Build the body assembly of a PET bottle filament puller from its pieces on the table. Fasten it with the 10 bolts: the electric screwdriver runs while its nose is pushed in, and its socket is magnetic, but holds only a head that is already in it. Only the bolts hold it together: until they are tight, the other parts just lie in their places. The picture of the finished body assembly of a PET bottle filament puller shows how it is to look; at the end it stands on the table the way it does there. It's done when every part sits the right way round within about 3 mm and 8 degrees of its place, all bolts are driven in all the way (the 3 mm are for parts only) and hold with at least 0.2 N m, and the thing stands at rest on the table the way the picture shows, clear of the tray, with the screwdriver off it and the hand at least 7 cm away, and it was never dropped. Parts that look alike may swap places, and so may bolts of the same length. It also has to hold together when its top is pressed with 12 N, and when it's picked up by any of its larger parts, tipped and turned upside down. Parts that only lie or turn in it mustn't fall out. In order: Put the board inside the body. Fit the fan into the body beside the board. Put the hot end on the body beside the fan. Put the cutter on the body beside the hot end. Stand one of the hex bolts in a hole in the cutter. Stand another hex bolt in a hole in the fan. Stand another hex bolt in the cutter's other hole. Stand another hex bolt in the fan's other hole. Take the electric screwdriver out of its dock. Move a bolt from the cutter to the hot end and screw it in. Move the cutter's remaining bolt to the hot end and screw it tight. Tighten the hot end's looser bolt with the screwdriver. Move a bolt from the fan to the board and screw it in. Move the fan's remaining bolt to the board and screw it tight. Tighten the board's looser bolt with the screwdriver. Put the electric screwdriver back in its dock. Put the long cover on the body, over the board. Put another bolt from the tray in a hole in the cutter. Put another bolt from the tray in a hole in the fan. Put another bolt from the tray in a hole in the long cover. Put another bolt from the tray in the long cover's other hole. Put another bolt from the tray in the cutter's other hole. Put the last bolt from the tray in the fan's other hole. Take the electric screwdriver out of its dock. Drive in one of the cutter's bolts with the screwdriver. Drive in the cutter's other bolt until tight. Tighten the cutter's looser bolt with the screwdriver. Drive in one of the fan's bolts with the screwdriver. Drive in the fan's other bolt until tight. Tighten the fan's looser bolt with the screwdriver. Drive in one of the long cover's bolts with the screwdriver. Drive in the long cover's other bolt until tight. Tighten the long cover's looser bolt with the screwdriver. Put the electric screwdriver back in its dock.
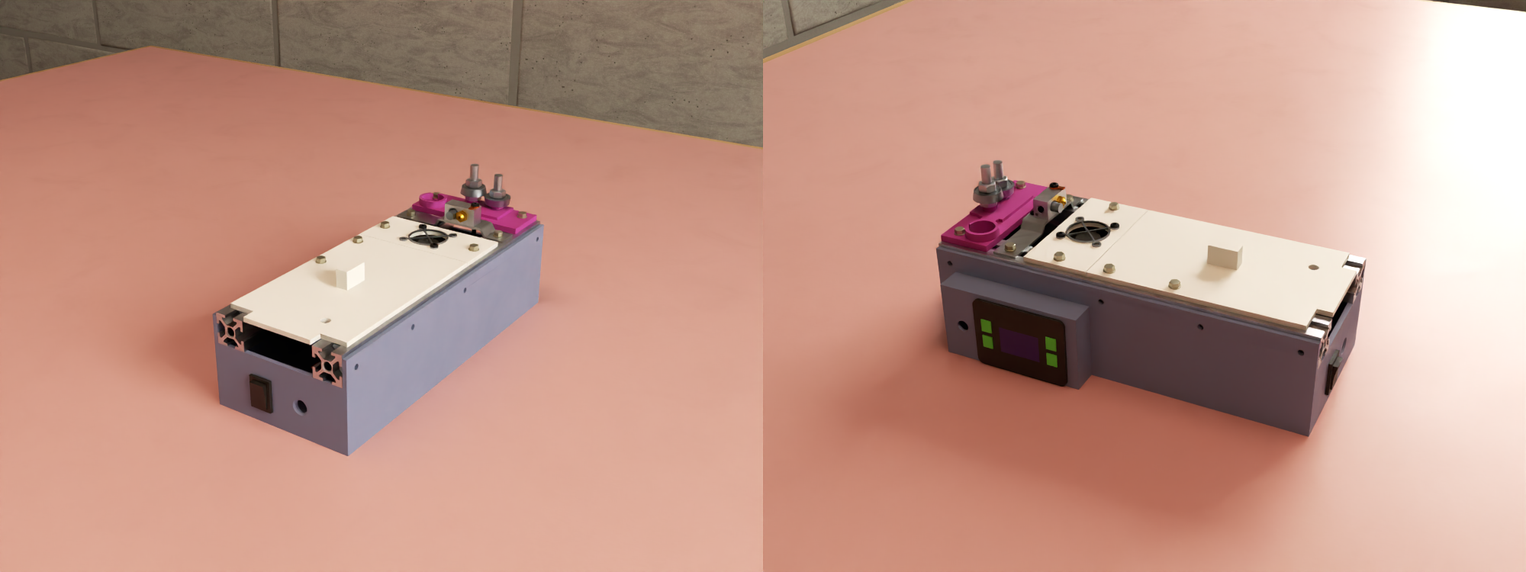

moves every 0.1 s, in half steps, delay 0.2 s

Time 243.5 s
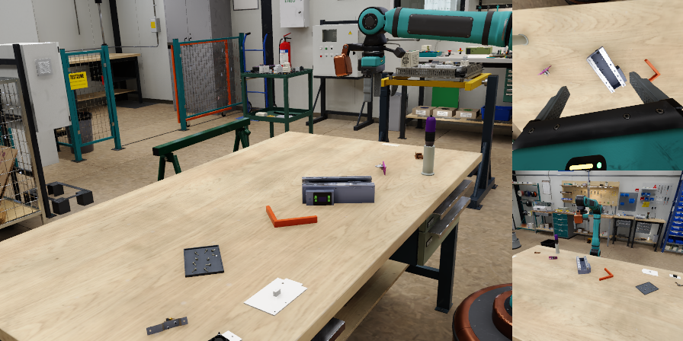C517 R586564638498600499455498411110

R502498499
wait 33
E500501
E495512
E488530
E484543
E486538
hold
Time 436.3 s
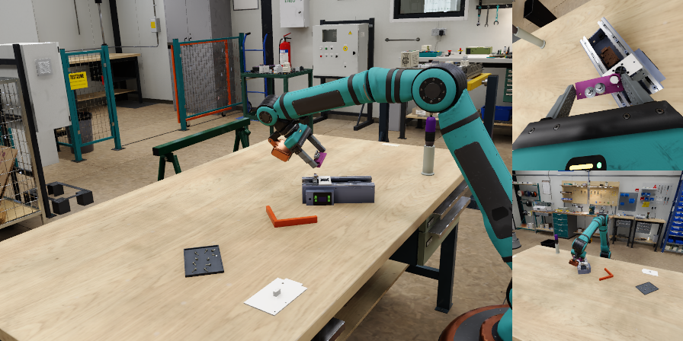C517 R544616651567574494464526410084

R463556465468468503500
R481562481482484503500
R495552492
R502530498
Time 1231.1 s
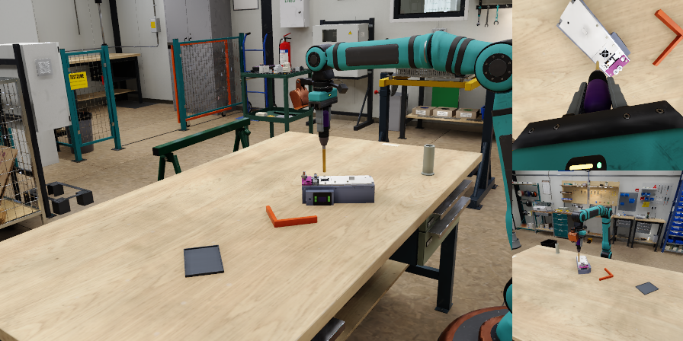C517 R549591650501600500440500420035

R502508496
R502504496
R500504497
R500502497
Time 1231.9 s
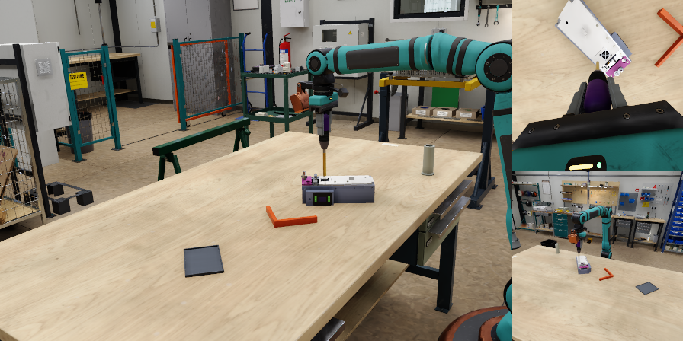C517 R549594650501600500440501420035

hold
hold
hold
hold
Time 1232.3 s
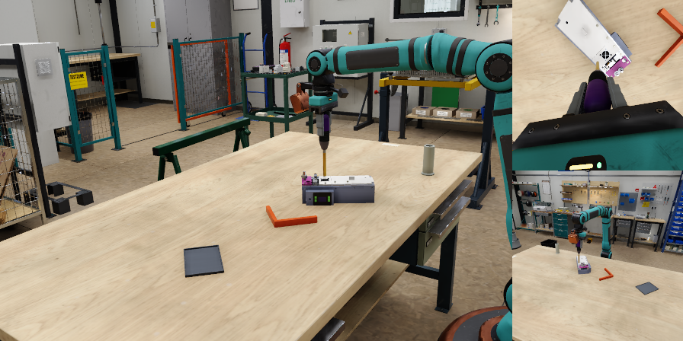C517 R549594650501600500440501420035

R500504497
hold
hold
R500504497
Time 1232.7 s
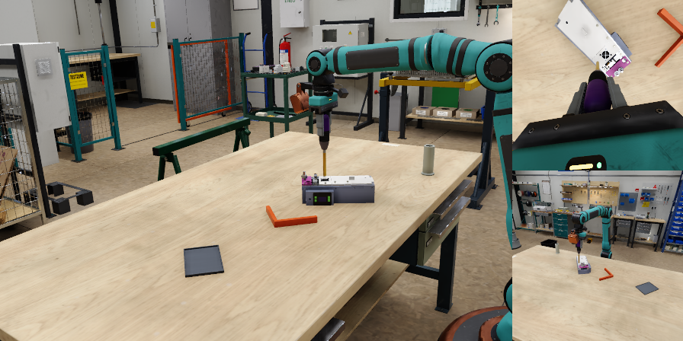C517 R549594650501600500440501420035

R502504499
hold
R503504498
hold
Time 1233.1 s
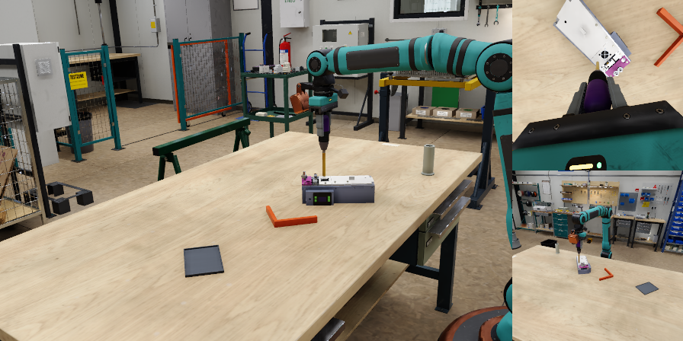C517 R549594650500600500440500420035

hold
R500502497
hold
hold
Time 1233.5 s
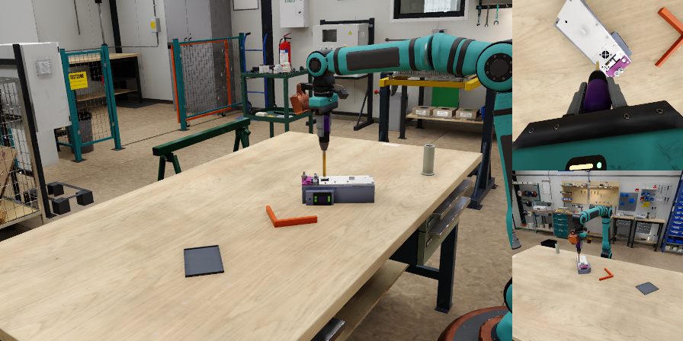C517 R549595650501600500440501420035

hold
R502504496
hold
hold
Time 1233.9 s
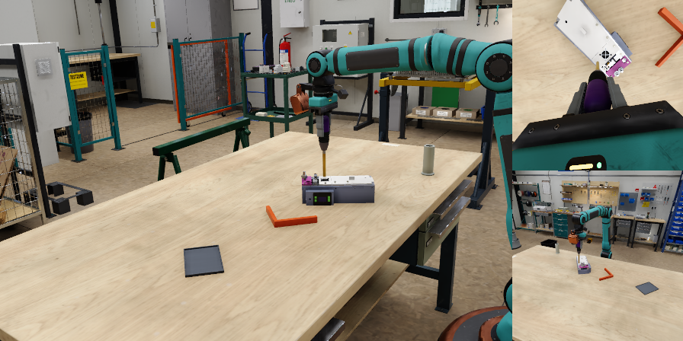C517 R549595650501600500440501420035

hold
R500504497
hold
hold
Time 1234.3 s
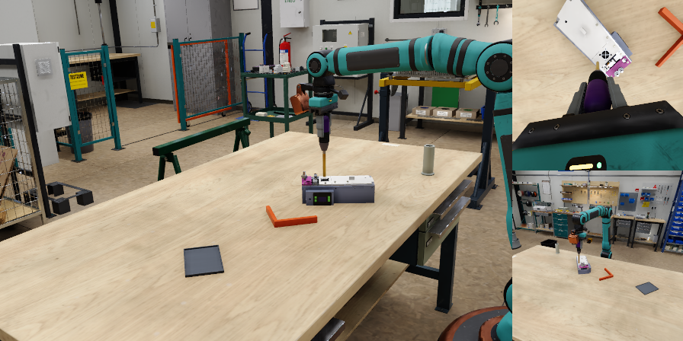C517 R549595650501600500440501420035

hold
hold
hold
hold
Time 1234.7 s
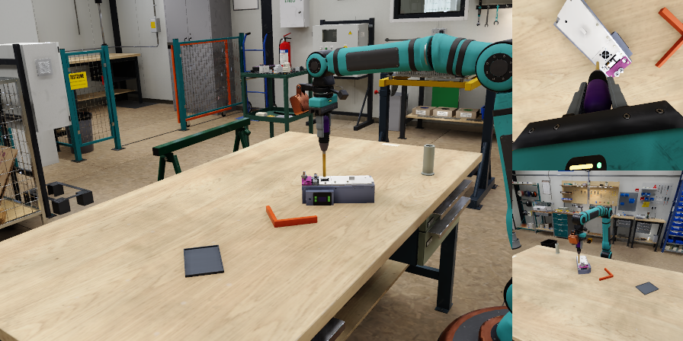C517 R549595650501600500441501419035

hold
hold
hold
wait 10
R502502499
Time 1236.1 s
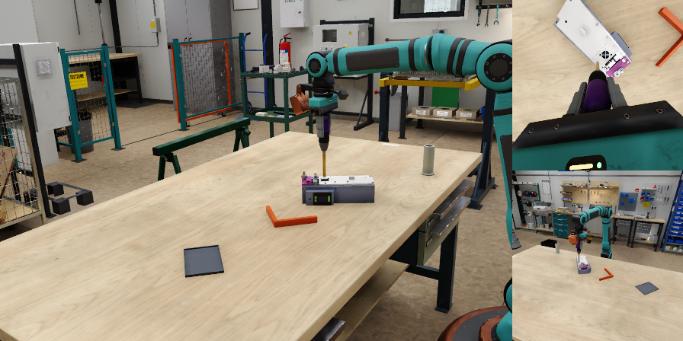C517 R549595650501600500440501420035

hold
hold
hold
hold
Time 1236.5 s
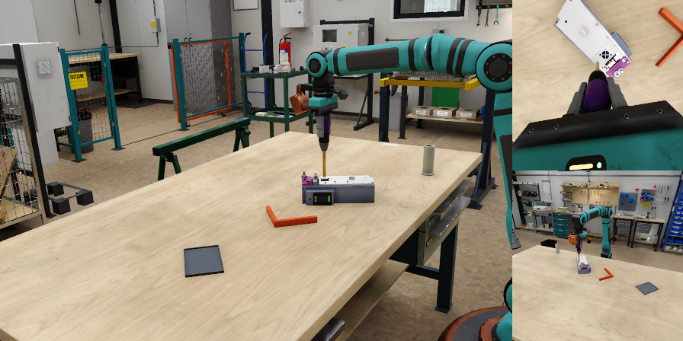C517 R549595650501600500440500420035

hold
hold
hold
hold
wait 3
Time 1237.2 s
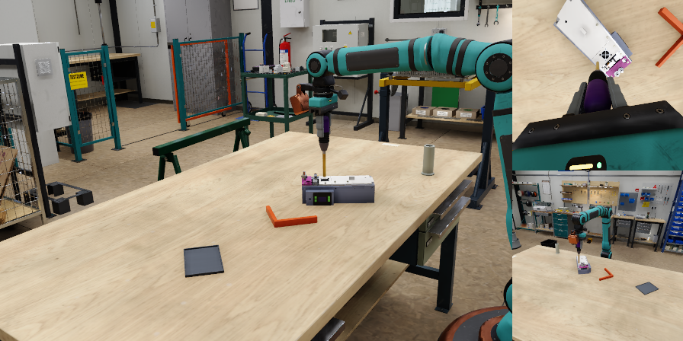C517 R549595650501600500440500420035

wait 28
R500500497
R500496497
R500496497500498500500
R500492497500494500500
R502458496
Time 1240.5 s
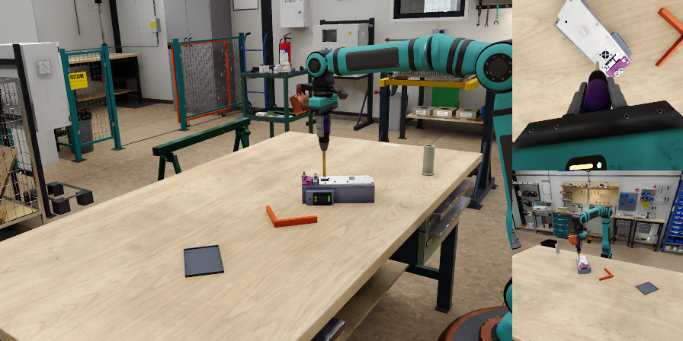C517 R549595650501600500440501420035

R502414493
R505398487498500501500
R508420480498506501500
R515462462500516500500
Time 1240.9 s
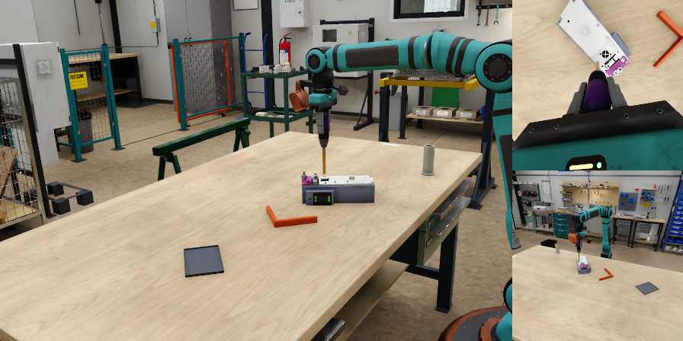C517 R549590650501600500442501418035

R522488442500528500500
R530510424500536500500
R533524418500540500500
R525536436500532500500
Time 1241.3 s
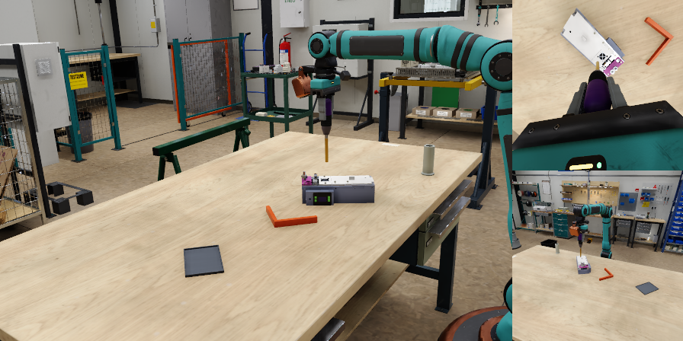C517 R551580645501600499436500423035

R516538457500520500500
R507528480
R503514493
hold
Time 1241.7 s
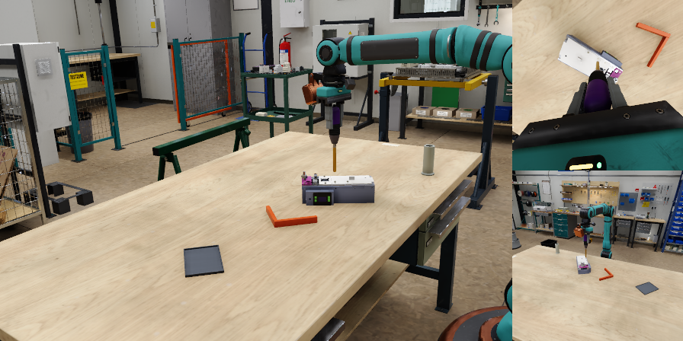C517 R555586633501600499422500437035

hold
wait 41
R501502498
R501512498
R501520498
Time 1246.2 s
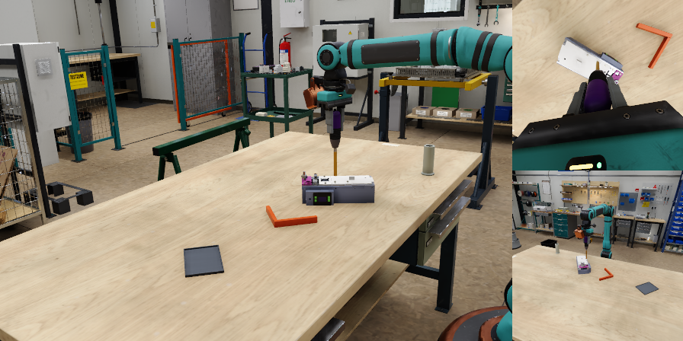C517 R556588633501600499422500438035

R500520497
R498514499
R498508499
R501504498
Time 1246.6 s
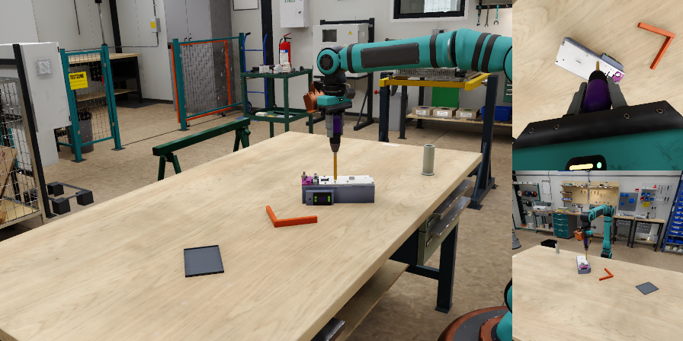C517 R556592633501600498422500438035

hold
hold
hold
R502498497
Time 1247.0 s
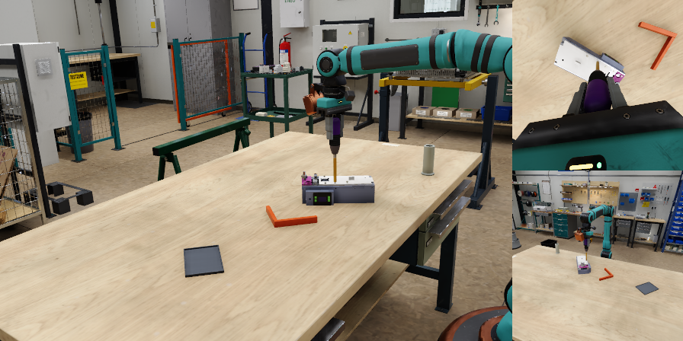C517 R555593633501600498422500438035

hold
hold
hold
hold
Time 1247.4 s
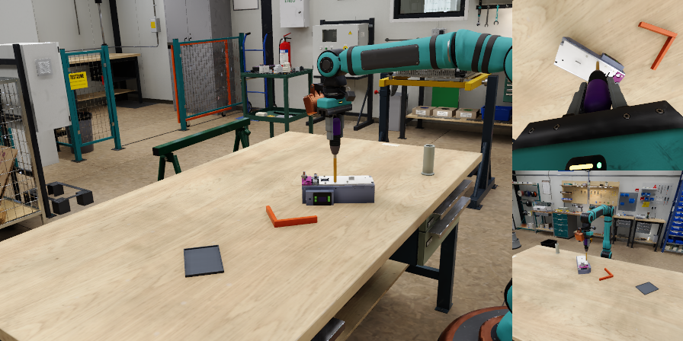C517 R556594633501600499422500438035

hold
hold
hold
hold
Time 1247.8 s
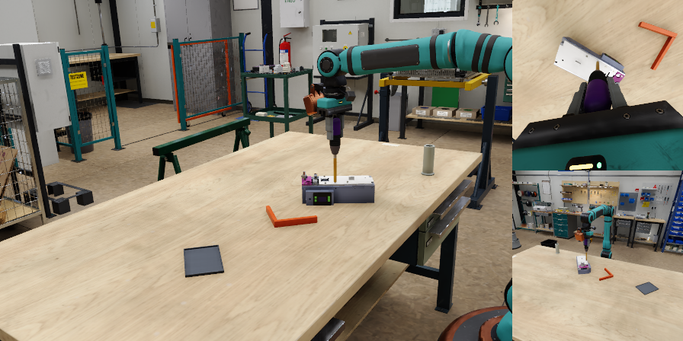C517 R556594633501600499422500438035

hold
hold
hold
hold
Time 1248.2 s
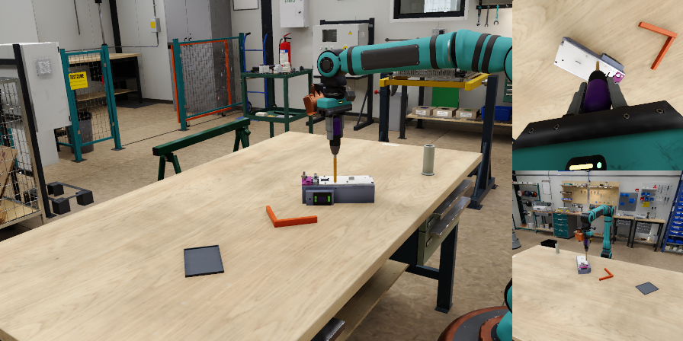C517 R556594633501600499422500438035

hold
R500498497
R500500497
R500502497
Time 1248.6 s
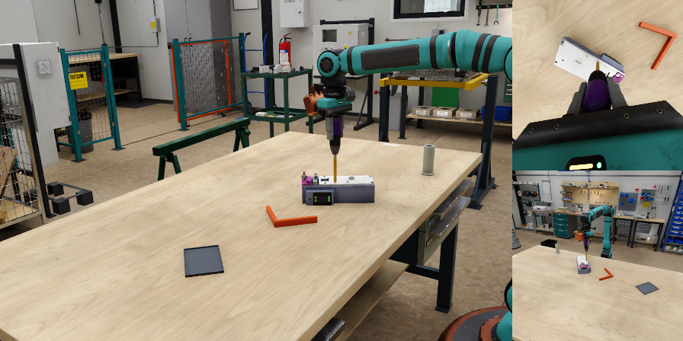C517 R556594633501600499422500438035

R501504496
R502506497
hold
R501504498
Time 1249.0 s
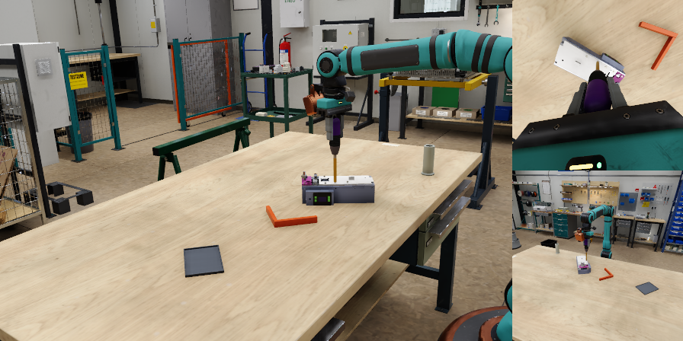C517 R555594633501600499422500438035

hold
hold
hold
hold
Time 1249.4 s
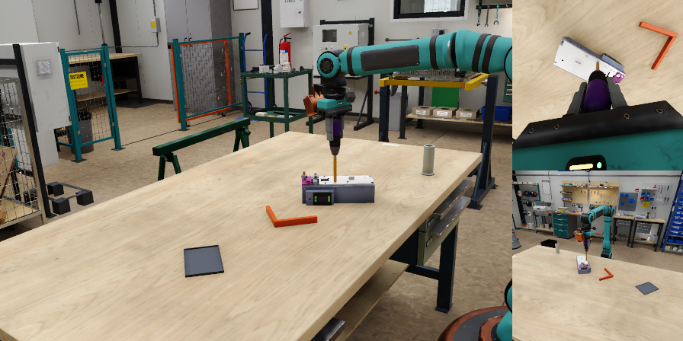C517 R556594633501600499422500438035

hold
hold
R501504498
hold
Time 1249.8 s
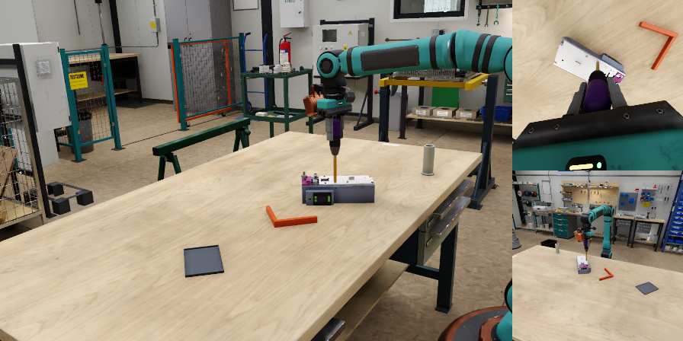C517 R556594633501600499422500438035

hold
hold
R502504497
hold
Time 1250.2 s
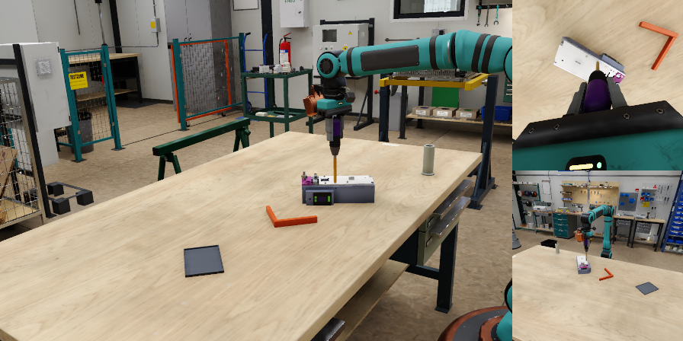C517 R556594633501600499422500438035

hold
hold
hold
hold
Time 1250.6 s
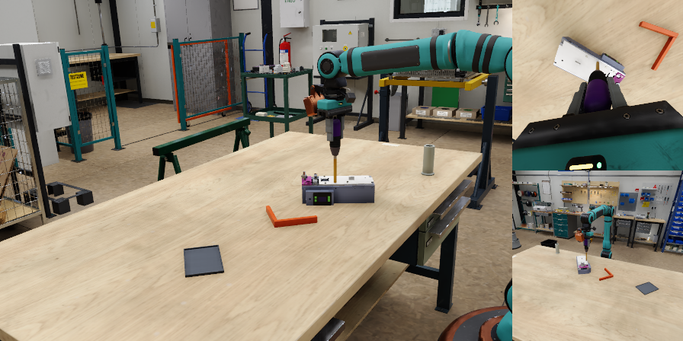C517 R556595633500600499422500438035

hold
hold
hold
hold
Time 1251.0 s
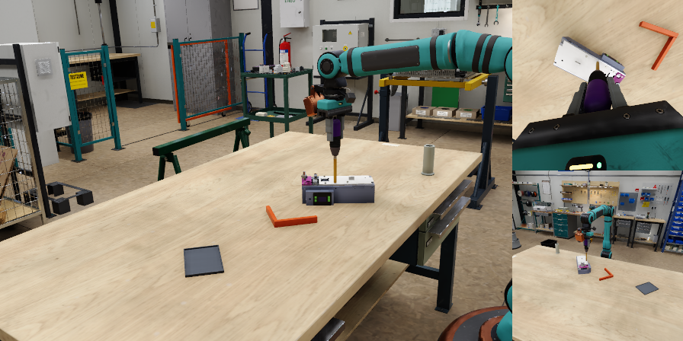C517 R556595633501600499422500438035

hold
hold
hold
hold
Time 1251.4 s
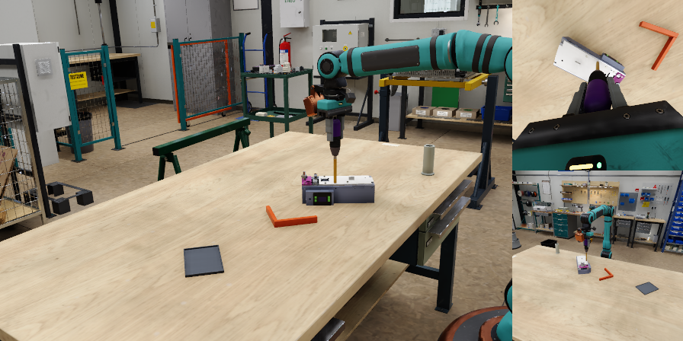C517 R556595633501600499422500438035

hold
hold
hold
hold
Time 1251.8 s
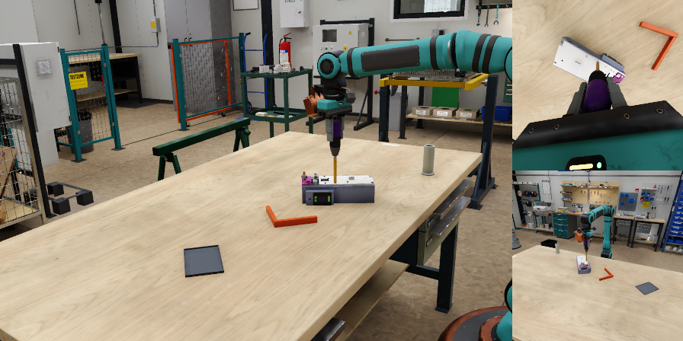C517 R556595633501600499422500438035

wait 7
R501498498
R501496498
R502494497
R502494497500496500500
R502472497500494500500
R500430497
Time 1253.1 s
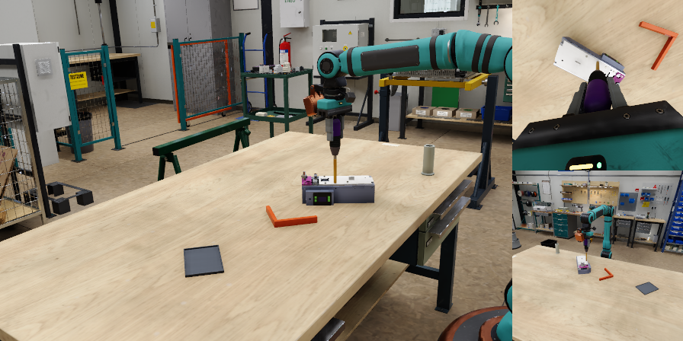C517 R556594633501600499422500438035

R503404497500494500500
R511416496500490500500
R527456496500482500500
R546498495500470500500
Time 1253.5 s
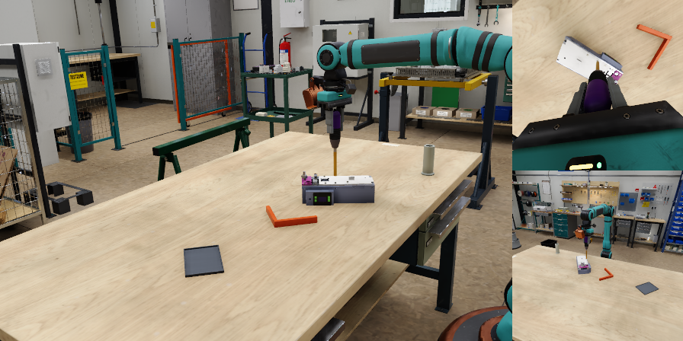C517 R556586633501600499424500435035

R555526493500466500500
R545540492500472500500
R527538495500482500500
R513522497
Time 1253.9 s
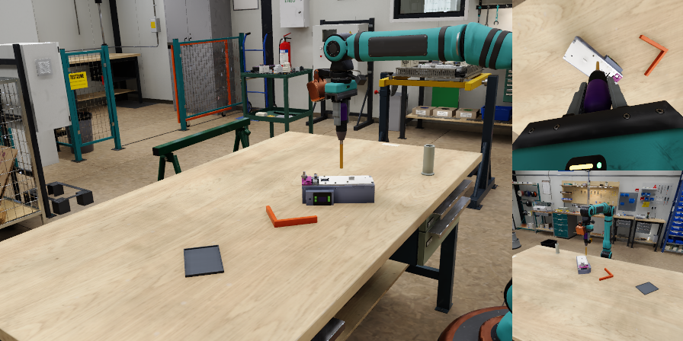C517 R562583632501600499434500425035

hold
hold
hold
hold
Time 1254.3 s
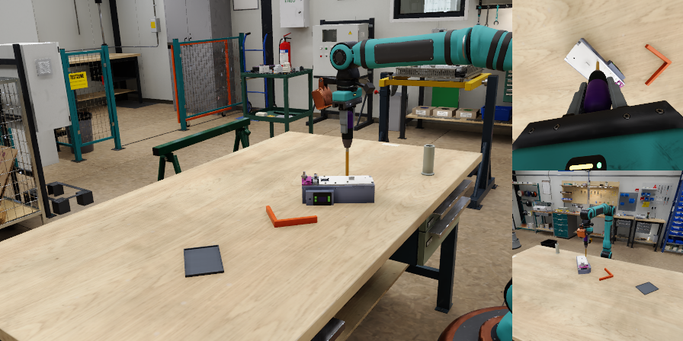C517 R565588632501600499440500420035

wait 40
R500504497
R502516499
R503522498
R503520498
R502512499
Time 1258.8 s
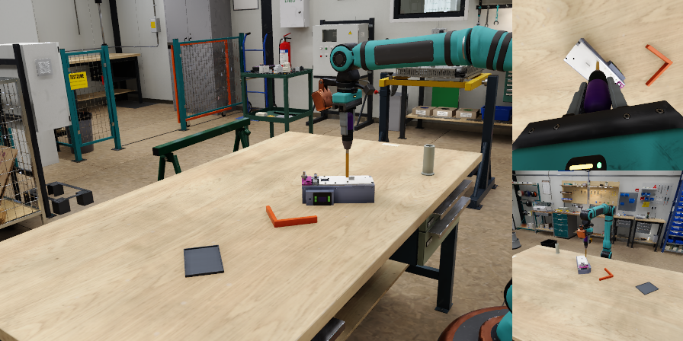C517 R565590632501600499440500420035

R500506497
R502502499
R500500497
hold
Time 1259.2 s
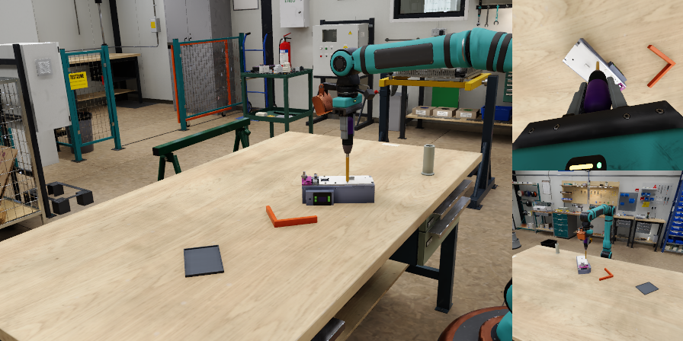C517 R566593632501600499440500420035

R500498497
hold
R503498498
hold
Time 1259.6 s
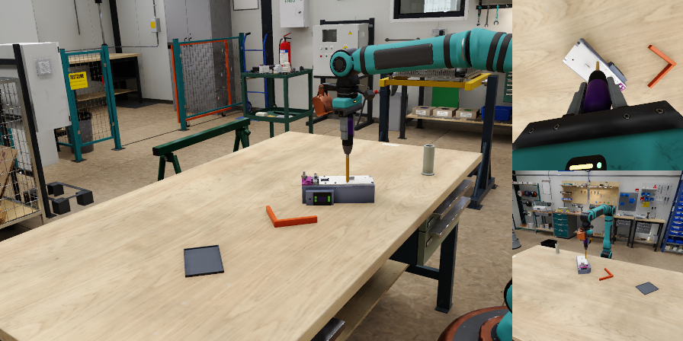C517 R565594632501600499440500420035

hold
hold
hold
hold
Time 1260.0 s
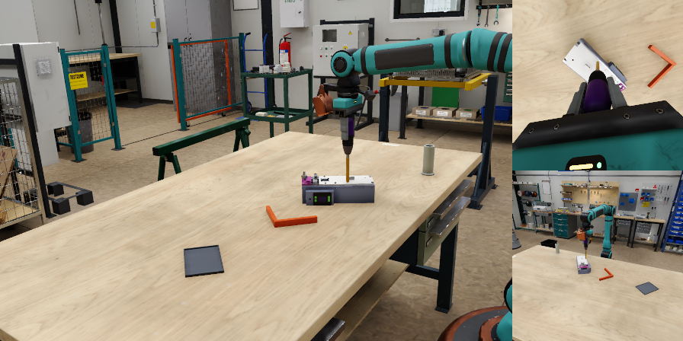C517 R566594632500600500440500420035

hold
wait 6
R500498497
R502502499
R502504499
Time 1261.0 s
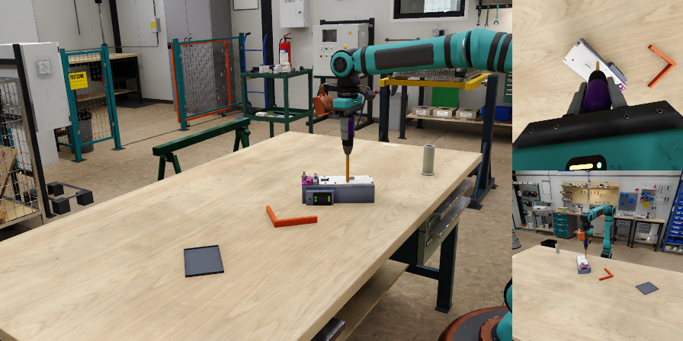C517 R566594632500600500440500420035

R502506499
R500506497
hold
hold
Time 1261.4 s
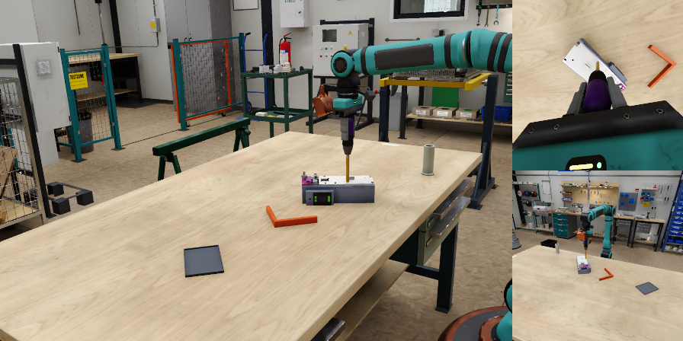C517 R566594632500600499440500420035

hold
hold
hold
R503504498
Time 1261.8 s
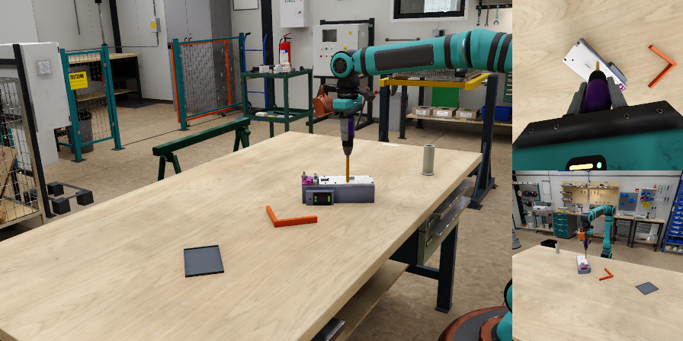C517 R566594632501600500440500420035

hold
hold
R502502496499500498500
hold
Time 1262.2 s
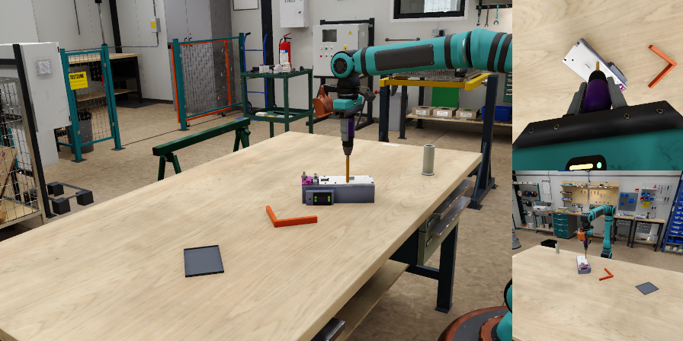C517 R566595631500600500440500420035

hold
R502504496
hold
R502504499
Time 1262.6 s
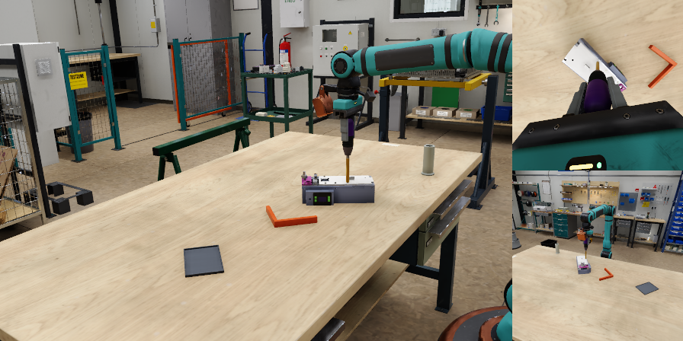C517 R566595631500600500440500420035

R502504499
hold
hold
R503504498
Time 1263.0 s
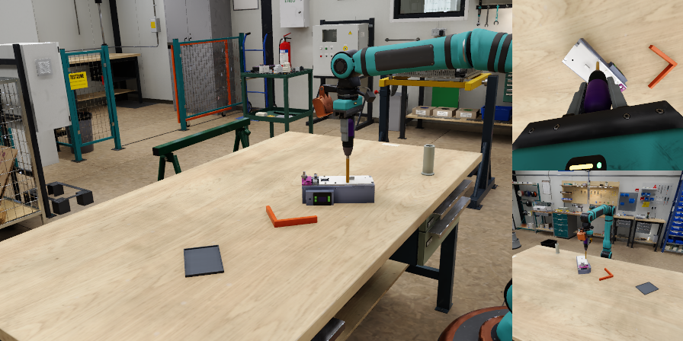C517 R566595631500600500440500420035

hold
hold
R502504499
hold
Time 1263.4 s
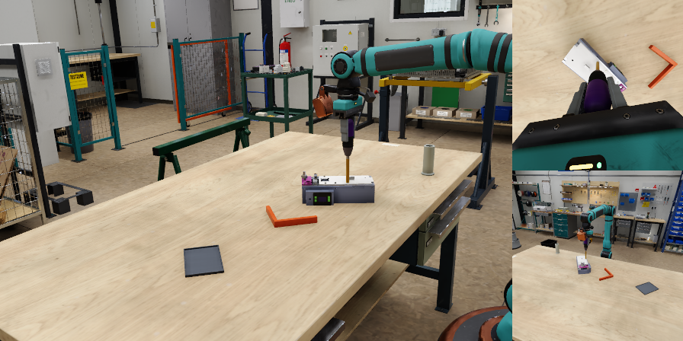C517 R566595631500600500440500420035

hold
R502504496
hold
hold
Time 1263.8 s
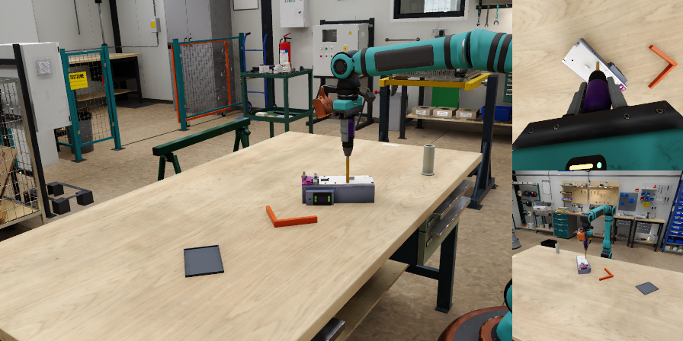C517 R566595632500600500440500420035

hold
hold
hold
hold
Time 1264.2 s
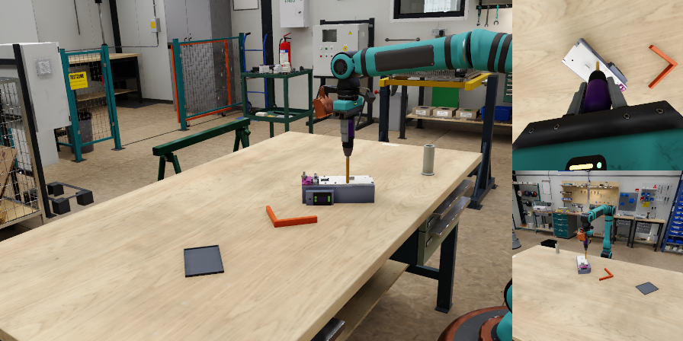C517 R566595631500600500440500420035

hold
hold
R503504498
hold
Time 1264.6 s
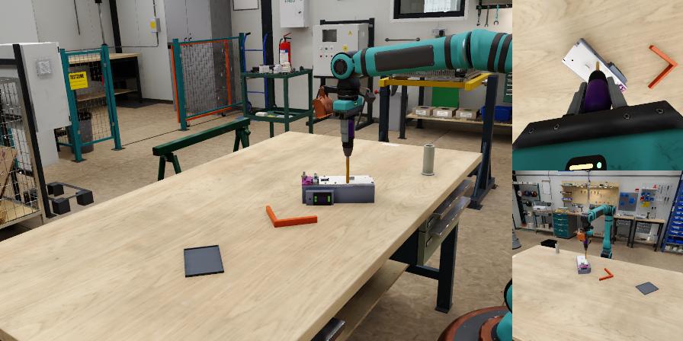C517 R566595631500600500440500420035

hold
R502504499
hold
hold
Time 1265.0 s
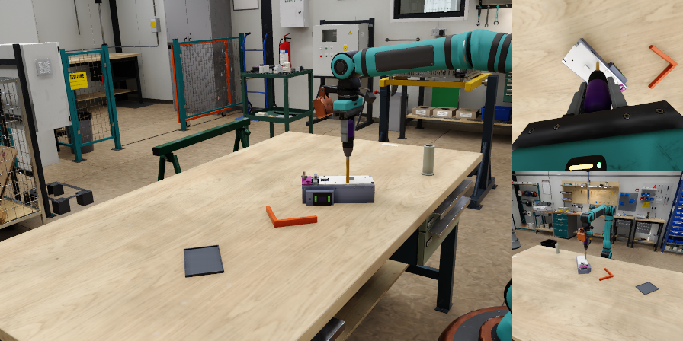C517 R566595631500600500440500420035

hold
R502504496
hold
hold
